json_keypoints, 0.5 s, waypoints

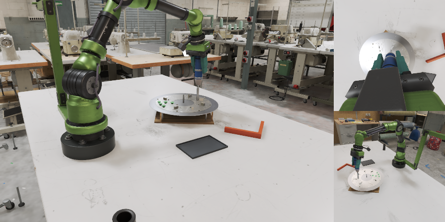R 529 79 197, 26 8 -96, 30 -95 0, 37. Camera -172 -743 401, 51 79 -35, 84 -54 1
{"arm": {"points": [498.0, 69.9, 312.5, 520.7, 106.5, 196.9, 538.0, 52.3, 197.2]}}

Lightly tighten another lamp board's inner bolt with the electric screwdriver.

{"arm": {"points": [499.1, 68.3, 305.2, 526.4, 88.9, 189.7, 532.6, 69.4, 189.5]}}
